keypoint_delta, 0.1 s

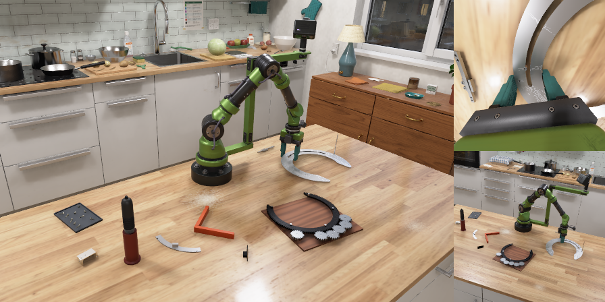R 309 731 1544, -1 100 1, 85 1 -52, 54. Camera 747, 1 42 91, 100 -3 0

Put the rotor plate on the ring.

R500475501510501493493499503
